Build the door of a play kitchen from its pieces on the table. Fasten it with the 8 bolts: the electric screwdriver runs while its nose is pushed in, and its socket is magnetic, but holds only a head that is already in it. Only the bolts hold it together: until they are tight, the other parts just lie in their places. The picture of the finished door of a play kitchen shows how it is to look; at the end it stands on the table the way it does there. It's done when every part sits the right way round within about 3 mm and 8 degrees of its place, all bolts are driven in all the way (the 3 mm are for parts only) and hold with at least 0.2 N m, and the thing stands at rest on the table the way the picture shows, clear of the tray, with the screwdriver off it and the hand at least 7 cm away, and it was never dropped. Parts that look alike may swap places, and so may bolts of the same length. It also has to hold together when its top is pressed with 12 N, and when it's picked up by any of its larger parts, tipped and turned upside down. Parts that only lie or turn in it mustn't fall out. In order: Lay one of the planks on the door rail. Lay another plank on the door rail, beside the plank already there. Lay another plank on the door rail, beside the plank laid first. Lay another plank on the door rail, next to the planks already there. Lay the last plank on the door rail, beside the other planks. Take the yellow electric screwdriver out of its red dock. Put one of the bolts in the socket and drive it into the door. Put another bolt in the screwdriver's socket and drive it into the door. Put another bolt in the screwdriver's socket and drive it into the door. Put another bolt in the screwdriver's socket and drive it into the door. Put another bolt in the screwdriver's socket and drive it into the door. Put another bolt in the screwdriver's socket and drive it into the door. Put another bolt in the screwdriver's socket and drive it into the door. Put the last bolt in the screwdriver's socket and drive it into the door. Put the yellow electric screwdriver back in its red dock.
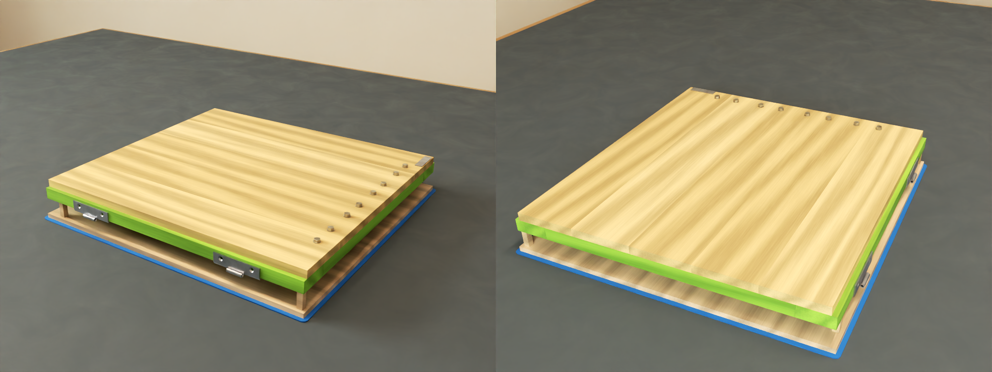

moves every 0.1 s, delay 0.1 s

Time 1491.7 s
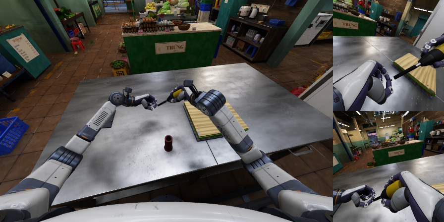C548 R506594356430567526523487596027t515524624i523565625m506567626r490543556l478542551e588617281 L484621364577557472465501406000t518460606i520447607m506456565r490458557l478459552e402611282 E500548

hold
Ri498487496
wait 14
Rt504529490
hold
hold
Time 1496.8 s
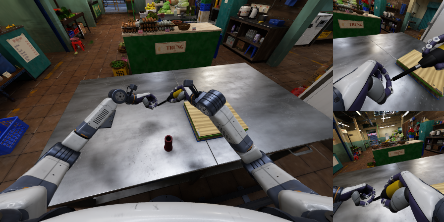C548 R506594356430567526523487596027t516524624i523565626m507567626r490543556l478542551e588617281 L484619364570567476471496404000t518460607i520448607m506456565r490458557l478459552e400607285 E500548

L502498499t501497498
L502498498
Rm499487494 L502498497t501496498
L501498496i501504498
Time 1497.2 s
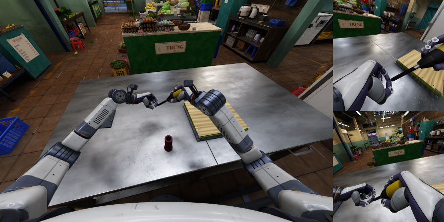C548 R506594356430567526523487596027t516524624i523565626m506567625r490543556l478542551e588617281 L485619363570567476471496404000t519460607i519447607m506456565r490458557l478459552e400607285 E500548

L502498498
R500500500m500487495 L502499501
L504498503
Ri499487496 L504498503
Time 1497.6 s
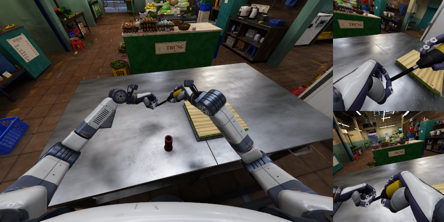C548 R506594356430567526523487596027t516524624i523565626m506566625r490543556l478542551e588617281 L486618364570567476471496404000t518460607i519447608m506456565r490458557l478459552e400607285 E500548

hold
L501499497
Rt503529490 L500499495
L501498495
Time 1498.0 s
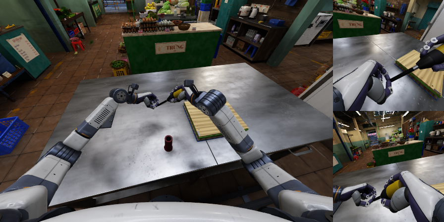C548 R506594356430567526523487596027t516524624i524565625m506566625r490543556l478542551e588617281 L486618363570567476471496404000t518460607i519447608m506456565r490458557l478459552e400607285 E500548

L502498498
Ri498488496m500488495 L503499501
L504499503
R498501500 L504499503
